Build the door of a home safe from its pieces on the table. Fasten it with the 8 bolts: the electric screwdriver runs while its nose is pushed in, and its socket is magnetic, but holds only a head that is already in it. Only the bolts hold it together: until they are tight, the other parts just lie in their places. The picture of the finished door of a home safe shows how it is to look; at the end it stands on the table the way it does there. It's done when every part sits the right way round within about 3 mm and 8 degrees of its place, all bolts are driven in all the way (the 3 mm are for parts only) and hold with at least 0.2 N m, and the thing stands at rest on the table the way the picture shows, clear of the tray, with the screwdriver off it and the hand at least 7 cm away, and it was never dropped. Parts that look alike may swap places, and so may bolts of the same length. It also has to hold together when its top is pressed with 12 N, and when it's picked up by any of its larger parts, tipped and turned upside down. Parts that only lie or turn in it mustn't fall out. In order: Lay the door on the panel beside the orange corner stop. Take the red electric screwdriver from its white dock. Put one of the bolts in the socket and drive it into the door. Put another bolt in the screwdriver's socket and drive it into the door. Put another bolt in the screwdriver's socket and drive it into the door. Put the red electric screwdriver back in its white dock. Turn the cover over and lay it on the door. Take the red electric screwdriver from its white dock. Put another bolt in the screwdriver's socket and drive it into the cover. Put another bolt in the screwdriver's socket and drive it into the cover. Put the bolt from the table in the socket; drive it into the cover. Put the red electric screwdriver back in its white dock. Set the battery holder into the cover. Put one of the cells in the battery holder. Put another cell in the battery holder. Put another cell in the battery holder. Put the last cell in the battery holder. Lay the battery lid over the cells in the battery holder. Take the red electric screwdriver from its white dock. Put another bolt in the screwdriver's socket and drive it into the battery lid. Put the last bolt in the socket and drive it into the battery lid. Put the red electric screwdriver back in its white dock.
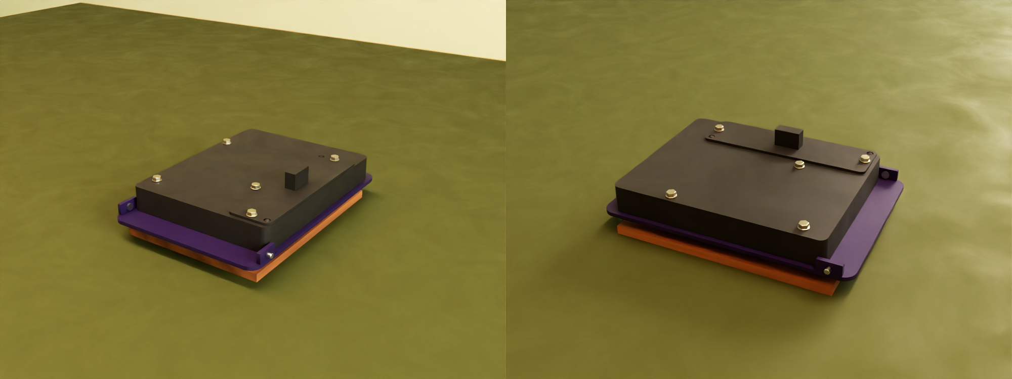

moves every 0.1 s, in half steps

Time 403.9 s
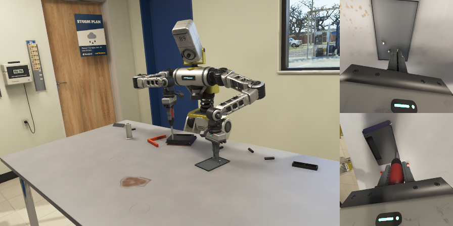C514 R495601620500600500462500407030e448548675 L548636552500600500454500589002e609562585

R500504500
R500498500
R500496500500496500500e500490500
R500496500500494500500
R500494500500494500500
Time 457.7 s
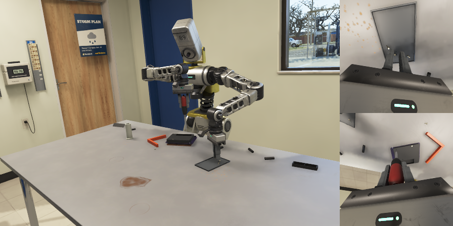C514 R515584613500600500404500529030e464536664 L548635547500600500473500596016e607563585

L498486502
hold
L498502502500498500500
L500514502
L500522500
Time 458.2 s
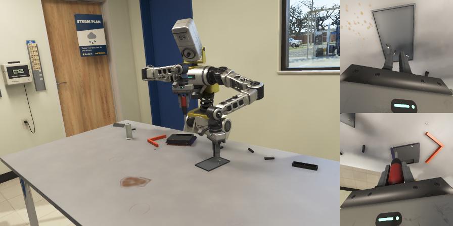C514 R515584613500600500404500529030e464536664 L548634547500600500472500596016e607563585

L500520500
L500514500
hold
hold
L500500500
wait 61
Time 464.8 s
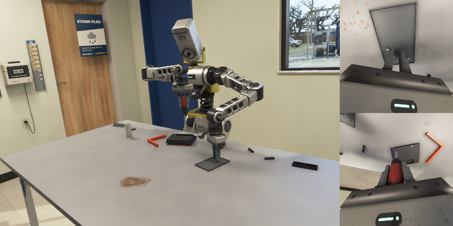C514 R515584613500600500404500529030e464536664 L548638547500600500472500596016e606564585

L502502498500500500494
L502504498
L500508498
L500510498
L500510500
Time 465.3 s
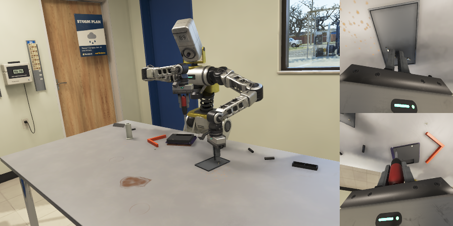C514 R515584613500600500404500529030e464536664 L548639547500600500472500596010e606565585

L500508500
L500508500
L500506500
L500504502
hold
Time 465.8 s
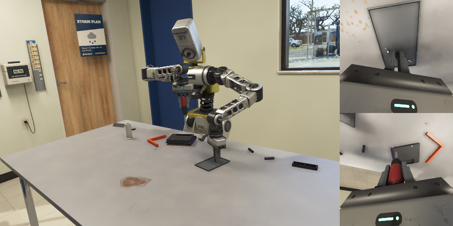C514 R515584613500600500404500529030e464536664 L548640547500600500472500596009e606565585

hold
hold
hold
hold
hold
hold
hold
hold
hold
hold
L500502500500500500491
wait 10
L502498500
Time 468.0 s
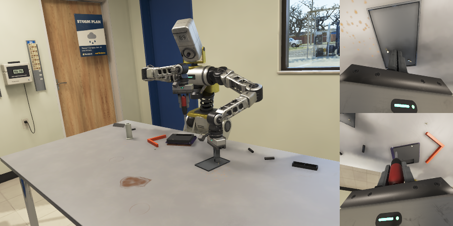C514 R515584613500600500404500529030e464536664 L548640547500600500472500596002e606565585

L502492500
L500484500
L500482500
L500484500
L500488500
